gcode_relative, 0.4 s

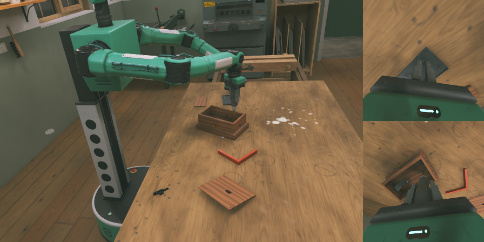R 673 12 199, 0 0 -100, 65 -76 0, 35. L 650 378 28, 0 0 -100, -75 -66 0, 9. Base. Camera 738 -1306 801, -23 85 -48, 97 21 -10

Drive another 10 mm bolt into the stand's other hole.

T1 G91 G1 X-0.3 Y-1.9 Z-0.5 A0.0 B0.0 C0.0 S0.3
T2 G91 G1 X0.0 Y0.0 Z0.0 A0.0 B0.0 C0.0 S9.8
